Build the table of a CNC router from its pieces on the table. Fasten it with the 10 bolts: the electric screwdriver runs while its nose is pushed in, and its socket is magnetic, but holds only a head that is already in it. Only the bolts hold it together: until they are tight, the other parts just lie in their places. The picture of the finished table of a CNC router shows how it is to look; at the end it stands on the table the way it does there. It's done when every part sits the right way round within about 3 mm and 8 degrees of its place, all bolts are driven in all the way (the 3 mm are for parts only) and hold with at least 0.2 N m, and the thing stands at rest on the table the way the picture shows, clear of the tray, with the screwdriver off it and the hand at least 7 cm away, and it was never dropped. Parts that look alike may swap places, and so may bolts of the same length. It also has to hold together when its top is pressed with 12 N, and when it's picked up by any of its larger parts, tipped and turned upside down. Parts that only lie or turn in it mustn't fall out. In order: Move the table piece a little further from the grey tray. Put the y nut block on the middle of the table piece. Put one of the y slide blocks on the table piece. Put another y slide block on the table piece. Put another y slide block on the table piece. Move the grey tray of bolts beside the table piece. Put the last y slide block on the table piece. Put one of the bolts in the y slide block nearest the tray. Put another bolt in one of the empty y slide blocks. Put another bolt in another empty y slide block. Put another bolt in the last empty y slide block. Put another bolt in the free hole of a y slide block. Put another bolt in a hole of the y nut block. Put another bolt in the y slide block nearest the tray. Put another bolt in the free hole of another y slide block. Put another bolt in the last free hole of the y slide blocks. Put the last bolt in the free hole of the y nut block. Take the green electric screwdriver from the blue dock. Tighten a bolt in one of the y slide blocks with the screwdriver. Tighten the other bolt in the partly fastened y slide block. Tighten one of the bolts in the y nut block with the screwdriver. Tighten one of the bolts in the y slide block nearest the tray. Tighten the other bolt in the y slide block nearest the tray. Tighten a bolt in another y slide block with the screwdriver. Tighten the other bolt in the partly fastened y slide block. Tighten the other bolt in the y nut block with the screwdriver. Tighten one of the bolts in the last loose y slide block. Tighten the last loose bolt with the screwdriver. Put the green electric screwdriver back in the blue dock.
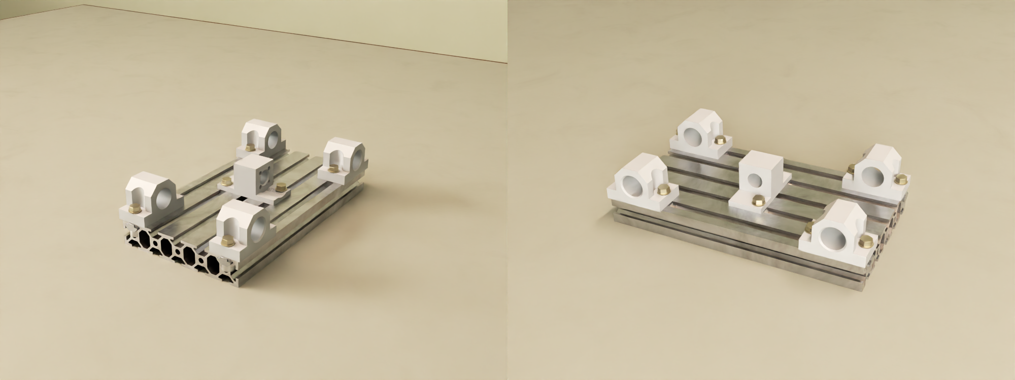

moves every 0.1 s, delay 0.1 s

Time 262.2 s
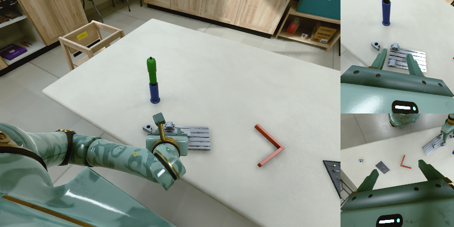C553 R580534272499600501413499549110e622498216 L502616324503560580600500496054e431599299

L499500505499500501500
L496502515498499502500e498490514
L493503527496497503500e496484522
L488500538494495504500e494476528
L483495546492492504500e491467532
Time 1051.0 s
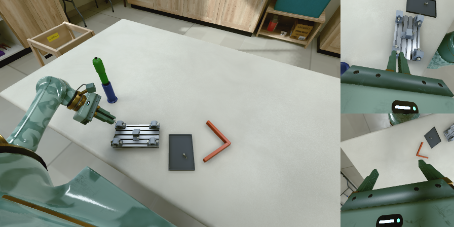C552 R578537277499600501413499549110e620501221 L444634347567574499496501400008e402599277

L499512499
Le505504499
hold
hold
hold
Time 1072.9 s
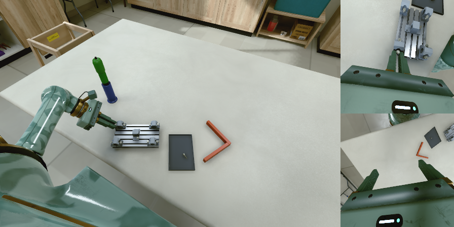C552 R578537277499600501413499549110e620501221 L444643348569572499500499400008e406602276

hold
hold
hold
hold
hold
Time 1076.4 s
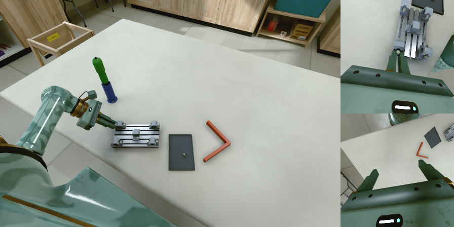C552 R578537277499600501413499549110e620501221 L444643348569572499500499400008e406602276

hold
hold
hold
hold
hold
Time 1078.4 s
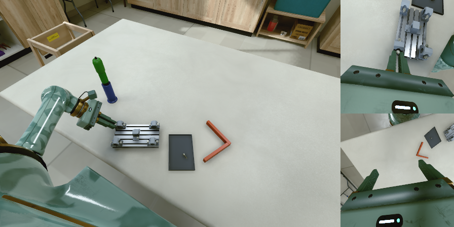C552 R578537277499600501413499549110e620501221 L444643348569572499500499400008e406602276

hold
hold
hold
hold
hold
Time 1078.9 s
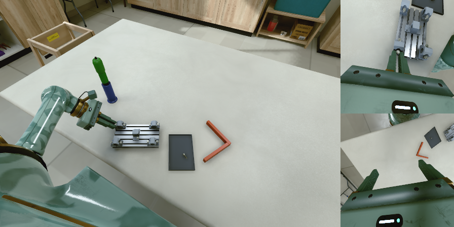C552 R578537277499600501413499549110e620501221 L444643348569572499500499400008e406602276

hold
hold
hold
hold
hold
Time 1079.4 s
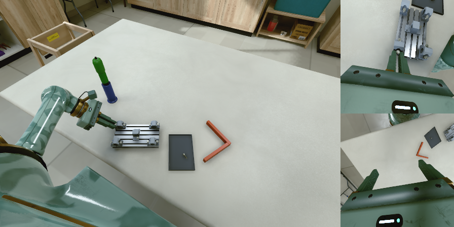C552 R578537277499600501413499549110e620501221 L444643348569572499500499400008e406602277

hold
hold
hold
hold
hold
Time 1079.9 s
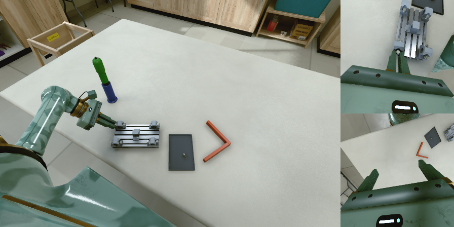C552 R578537277499600501413499549110e620501221 L444643348569572499500499400008e406602277

hold
hold
hold
hold
hold
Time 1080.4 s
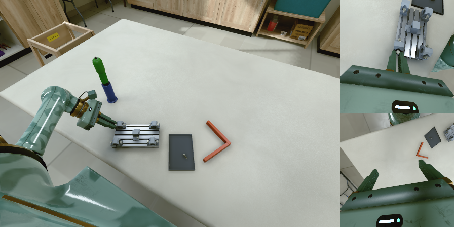C552 R578537277499600501413499549110e620501221 L444643348569572499500499400008e406602276

hold
hold
hold
L500500499500500500514
L500500499500500500509
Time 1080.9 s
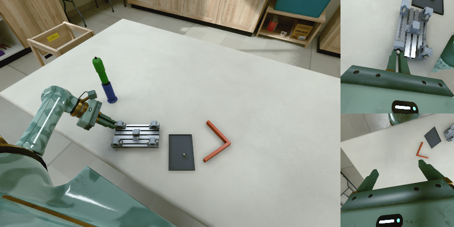C552 R578537277499600501413499549110e620501221 L444643348569572499500499400008e406602277

hold
hold
hold
hold
L500499500
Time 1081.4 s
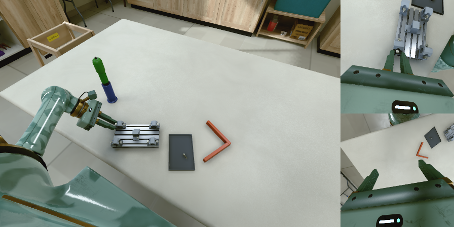C552 R578537277499600501413499549110e620501221 L444643348569572499500499400017e406602276

hold
hold
hold
hold
hold
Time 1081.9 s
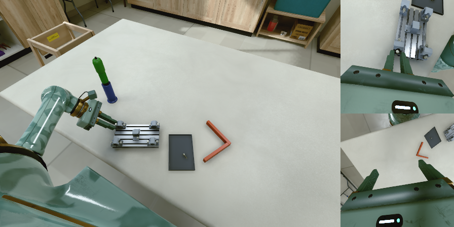C552 R578537277499600501413499549110e620501221 L444643348569572499500499400017e406601276

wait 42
L500499500
L497493500
L494485500
L494480501505497505500e494497491
L498480502511495510497
L508480499516494513507
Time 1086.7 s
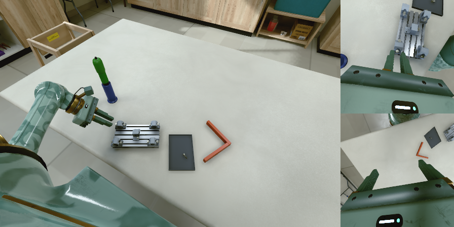C553 R578537275500600501413499549110e620501219 L441637345565576505503505400015e403600272

L517480497519494514500e516514472
L520480497522496514500
L520480498525497514500
L519480498526500512500
L519480498527502511500
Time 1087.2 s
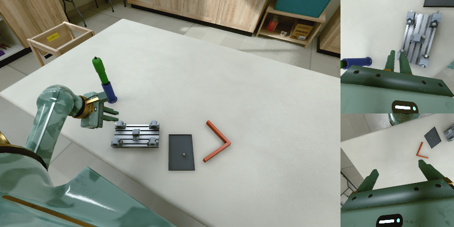C552 R578537277499600501413499549110e620501221 L451626347542580542504545411014e413607260

L519481497528504510500
L519483496527505509500
L519484496527507509500
L520484496528508509500
L520485495527509508500
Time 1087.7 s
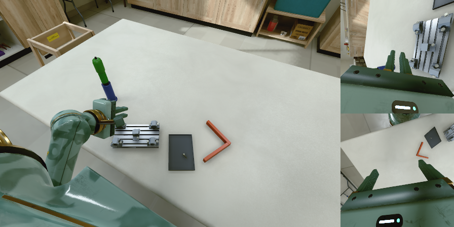C552 R578537277499600501413499549110e620501221 L461617346535556575485582445014e430609239

L519486494527511507500
L518487495526513506500
L517488495525514506500
L519489494525515506500
L520491493525515506500
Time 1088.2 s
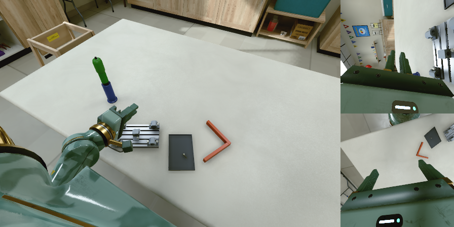C552 R578537277499600501413499549110e620501221 L472610343548521585466594496014e422602229

L520492492524516506500
L520493490524517507500
L521495490523518507500
L521497490522519507500
L521499490521519507500
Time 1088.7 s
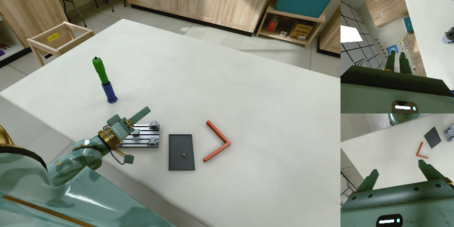C552 R578537277499600501413499549110e620501221 L483606339572494569461579548014e395593248

L520500489521519507500
L519502489520520508500
L518504489520521509500
L518505489519521509500
L517507489518521510500
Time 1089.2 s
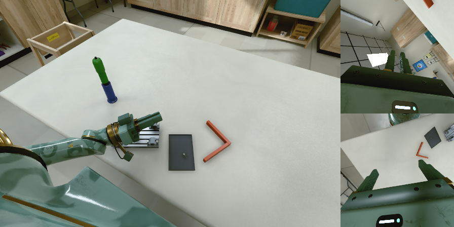C552 R578537277500600501413499549110e620501221 L494608333595487529479544588014e387583282

L517509489518521511500
L515511490518521511500
L514513490517521512500
L514515490516521513500
L514516490516521514500
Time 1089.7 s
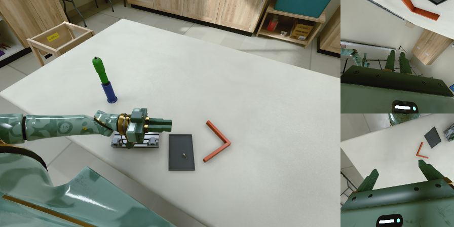C552 R578537277500600501413499549110e620501221 L502614327600502492508513599014e391577299

L513515490516521515500
L512515491516521516500
L511516492515520516500
L511517492515519517500
L511516492515519518500
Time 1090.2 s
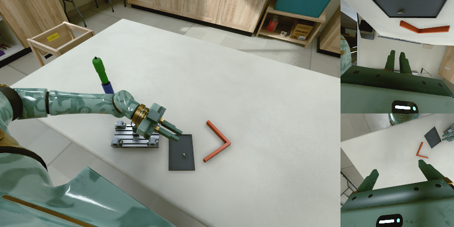C552 R578537277500600501413499549110e620501221 L509624322582540459548492587014e404571318

L511516492515519519500
L510517492515518520500
L508517494515516521500
L506515496515515521500
L504515498513513518500
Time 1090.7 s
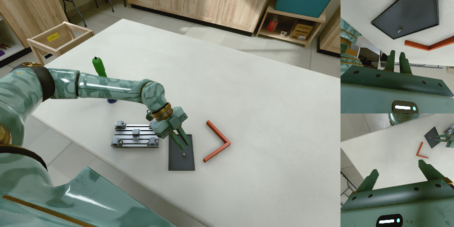C552 R578537277500600501413499549110e620501221 L514632319550573452574494567014e418568328

L502516499511511514500
L500517500506506508500
L499515500502502503500
L499509500
L499503499
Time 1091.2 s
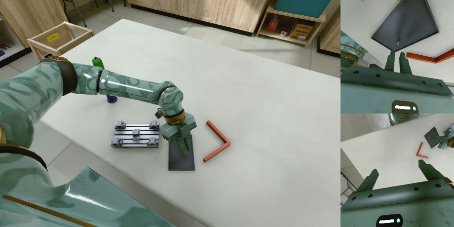C552 R578537277500600501413499549110e620501221 L515640319530585457583500556014e431567333

hold
hold
hold
hold
L500500500
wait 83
L499502500
L499507501
L499512501500499501500
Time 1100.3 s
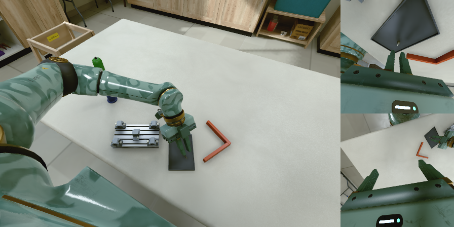C552 R578537277499600501413499549110e620501221 L515641319530585457583500557014e431568333

L499514500
L499513499
L499511499
L499507500
L500503500
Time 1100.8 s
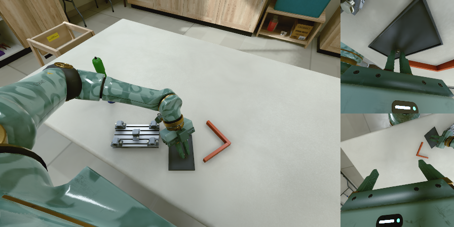C552 R578537277499600501413499549110e620501221 L514648319529586457582500557014e433571332

hold
hold
L499499500500500500486
hold
hold
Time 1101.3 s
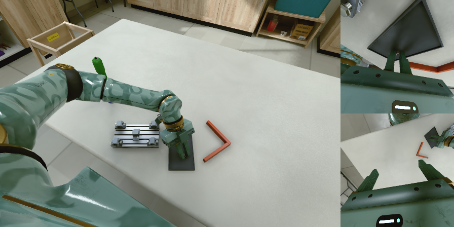C552 R578537277499600501413499549110e620501221 L514649319529586457582500557008e433571332

hold
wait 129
L500493500
L500485500
L499482501500496504500
L497482501498490509500
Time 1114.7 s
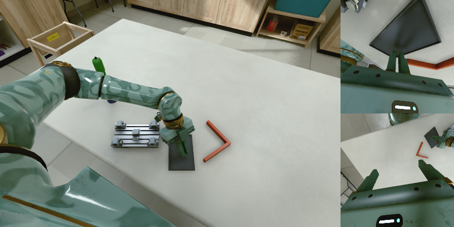C552 R578537277499600501413499549110e620501221 L514645319529586458581501558008e432570332

L494487502497484514500
L491491503496481518500
L485491507496479519500
L479491511496479520500
L475490514496479520500
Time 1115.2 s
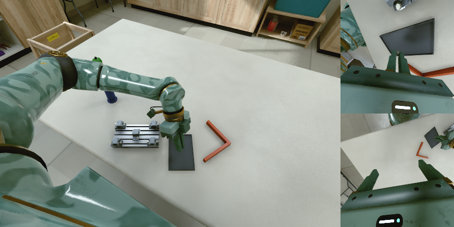C552 R578537277499600501413499549110e620501221 L508638322517590460554526580008e432565335

L473489517496479520500
L472490517496479520500
L472492516496478520500
L472493515496478520500
L473494515496479520500
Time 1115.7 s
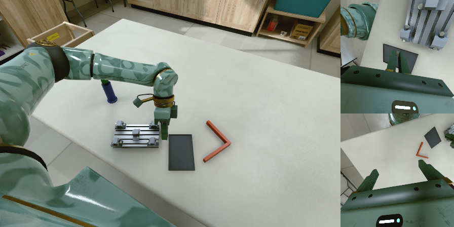C552 R578537277499600501413499549110e620501221 L491633331499589455499545589008e428558336

L474496514496479520500
L476498513496479519500
L477500512496479520500
L477501512496479520500
L477502512496479520500
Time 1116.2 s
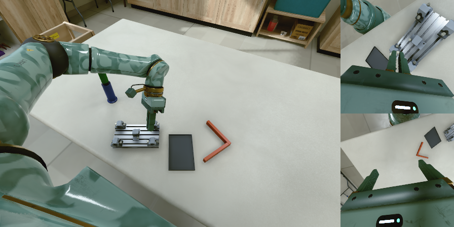C552 R578537277499600501413499549110e620501221 L478632338487582444447542574008e429556337

L476502511496479520500
L478502511497479520500
L481502511497480519500
L485503509496479519500
L488504506496479520500
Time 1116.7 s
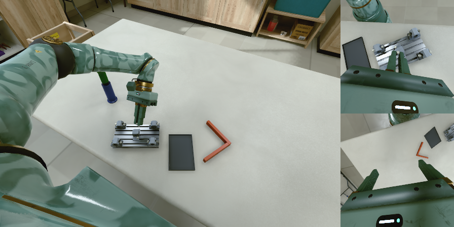C552 R578537277499600501413499549110e620501221 L467633344484571431411520542008e433558337

L492506504497482518500
L494508502498484514500
L496512501498490509500
L498515501
L499511500
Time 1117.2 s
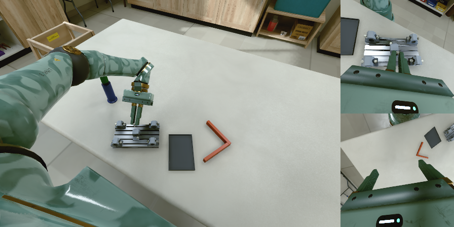C552 R578537277500600501413499549110e620501221 L464639345486564424402500519008e440564336

L500504500501500500500
hold
hold
hold
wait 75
L499501499
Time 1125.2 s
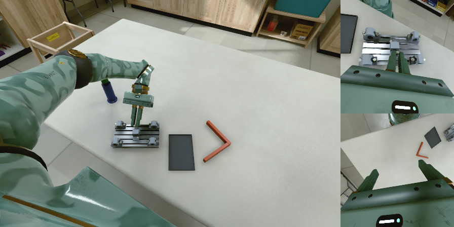C552 R578537277499600501413499549110e620501221 L464640345486564425402500519008e440564336

L498502497
L498502497
L499502497
hold
L500501499
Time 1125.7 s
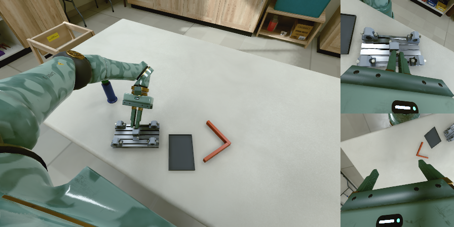C552 R578537277499600501413499549110e620501221 L464641344485564425402500519008e439565336

L500502500
hold
L500501500
hold
hold
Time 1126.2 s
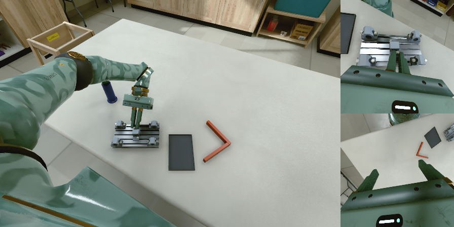C552 R578537277499600501413499549110e620501221 L464642344486564425402500519008e440565336

L499500499
hold
hold
L500499499
L501499499
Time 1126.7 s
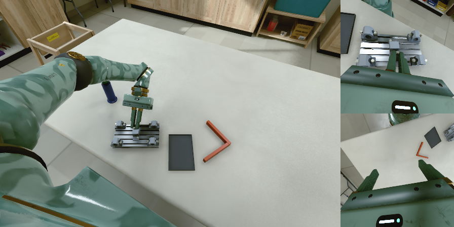C552 R578537277499600501413499549110e620501221 L463642344486564425402500519008e440565335

L501499500
hold
L500500499
L499501499
L499501499
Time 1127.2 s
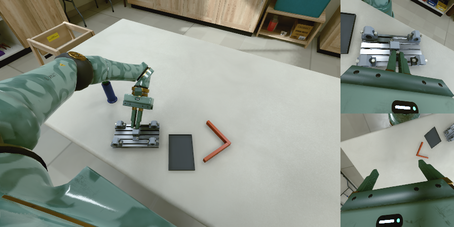C552 R578537277499600501413499549110e620501221 L464642344485564425402500519008e440566336

L500501499
L500502499
hold
hold
hold
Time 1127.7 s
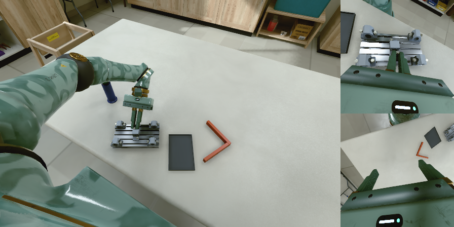C552 R578537277499600501413499549110e620501221 L464643344486564425402500519008e440566335

hold
hold
hold
hold
hold
